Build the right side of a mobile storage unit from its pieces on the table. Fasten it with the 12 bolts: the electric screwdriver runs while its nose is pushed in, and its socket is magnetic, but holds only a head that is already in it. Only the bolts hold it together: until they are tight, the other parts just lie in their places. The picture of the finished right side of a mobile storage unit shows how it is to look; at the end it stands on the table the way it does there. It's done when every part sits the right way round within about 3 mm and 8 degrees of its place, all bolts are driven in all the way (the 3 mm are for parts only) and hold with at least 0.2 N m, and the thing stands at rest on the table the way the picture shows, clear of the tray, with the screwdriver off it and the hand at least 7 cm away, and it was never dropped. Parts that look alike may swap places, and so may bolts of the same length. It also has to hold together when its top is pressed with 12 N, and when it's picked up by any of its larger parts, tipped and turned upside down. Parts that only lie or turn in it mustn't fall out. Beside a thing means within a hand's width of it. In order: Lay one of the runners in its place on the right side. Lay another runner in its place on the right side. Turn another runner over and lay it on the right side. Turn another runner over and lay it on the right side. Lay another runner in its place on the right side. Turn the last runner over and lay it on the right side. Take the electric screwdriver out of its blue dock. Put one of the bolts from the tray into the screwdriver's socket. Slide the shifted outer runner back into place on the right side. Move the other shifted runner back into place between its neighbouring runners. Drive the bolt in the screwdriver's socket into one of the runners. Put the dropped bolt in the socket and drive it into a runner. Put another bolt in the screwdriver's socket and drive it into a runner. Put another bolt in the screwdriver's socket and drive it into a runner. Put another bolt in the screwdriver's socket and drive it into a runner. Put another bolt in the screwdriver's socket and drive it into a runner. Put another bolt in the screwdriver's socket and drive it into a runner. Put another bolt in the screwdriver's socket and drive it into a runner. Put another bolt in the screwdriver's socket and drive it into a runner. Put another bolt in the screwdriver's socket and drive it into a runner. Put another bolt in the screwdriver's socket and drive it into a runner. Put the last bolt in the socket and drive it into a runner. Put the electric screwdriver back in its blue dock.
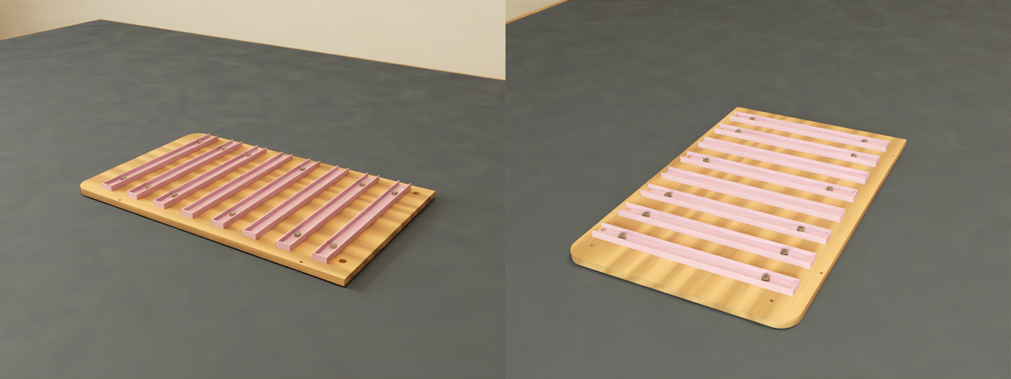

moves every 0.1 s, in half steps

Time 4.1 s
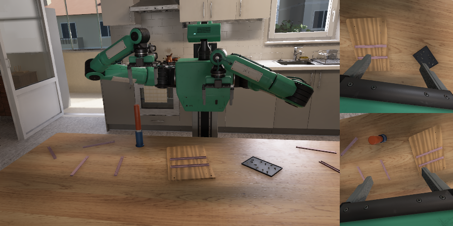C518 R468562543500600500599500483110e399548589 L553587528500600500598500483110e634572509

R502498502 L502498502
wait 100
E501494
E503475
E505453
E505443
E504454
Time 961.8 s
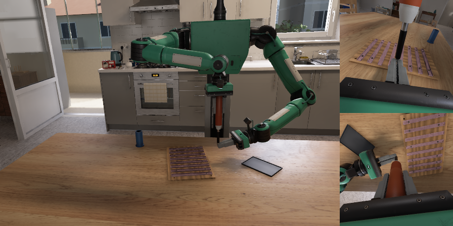C518 R552593515501600501400501497029e467523552 L552634515403521488488500599002e677597575

R500506502
R500506500
R500508500
R498510502 L498494502
R499510504 L498494502499500504500
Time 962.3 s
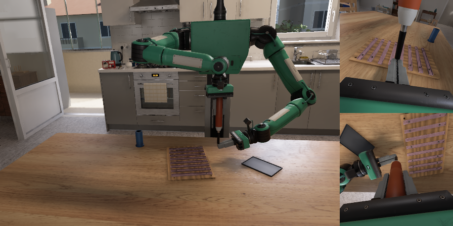C518 R552595515500600501400500497029e468524551 L552634515403522488488500599002e677597575

R498508502 L496492503498500513500
L494492503498500521500
L494494501497500527500
L496492501496500525500
L498494502499500516500
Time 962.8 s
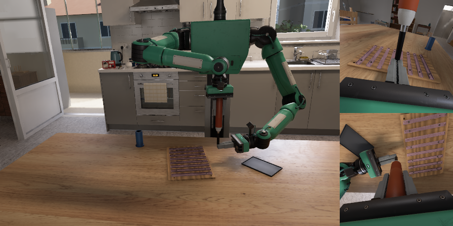C518 R552595515500600501400500496029e468525551 L552634515401505488488500599002e670604584

L498494502499500504500
R498498502 L498494502501498492500
R501494504 L500494502501500484500
R501494504
hold
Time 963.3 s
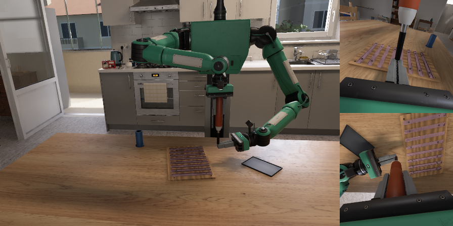C518 R552594515500600501400500497029e468524551 L552634515401512488488500599002e673602581

hold
hold
R500500502
hold
hold
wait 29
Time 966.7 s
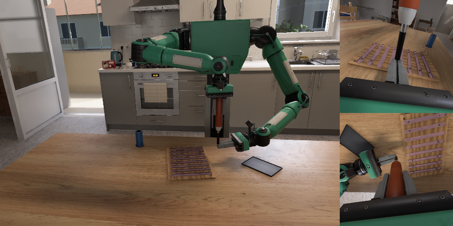C518 R552594515500600501400500497029e468524551 L552634515401512488488500599002e673602581

L498496502500500500514
L498496502500500500512
hold
hold
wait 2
R498494502 L503500504
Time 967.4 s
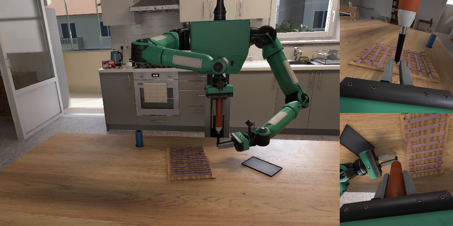C518 R552595515501600501400501497029e468525551 L552634515401512488488500599014e673602581

R489488496 L513498504500500498500
R478482488 L529494503501500496500
R455488475 L549486500502500477500
R433502465 L564482497505500457500
R424510463 L565478491505500448500e593356382
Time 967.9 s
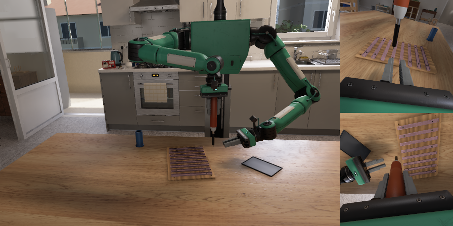C518 R544593510500600501400501497029e463524554 L561632515405528489488500599014e686590573

R429512464e473500517 L557478488505500448500e562360392
R433512467 L551476489507502448500e534384417
R424510461 L555474488508502440500e515404434
R411514455 L562476485508500432500
R406518448 L566474480507498426500
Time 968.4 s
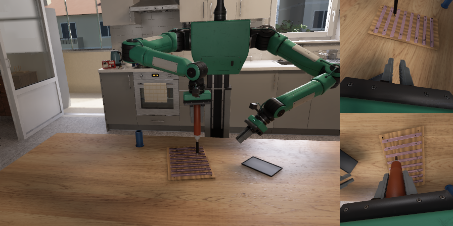C518 R524598499500600501400501497029e455525559 L576626511431572492489500599014e696561553

R407522447 L566472482509498423500
R416530450 L570468482509500423500
R428536458498500502500 L576468483509500425500e449440438
R450534472 L586468481509500435500
R471524485 L592468480508500452500
